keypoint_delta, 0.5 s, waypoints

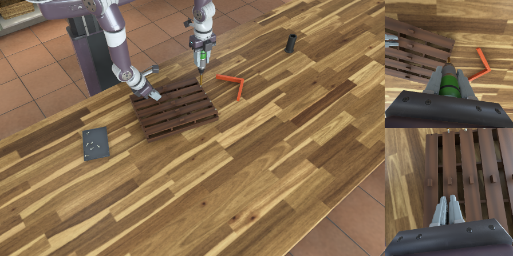R -142 959 960, 46 85 27, 51 0 -86, 9. L 46 838 1040, 0 100 -1, 86 1 51, 33. Base. Camera 1022, 1 77 63, 100 -1 0

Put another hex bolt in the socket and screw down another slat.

R500500500498500504502500496 L499505501474500483528500515 B500500500
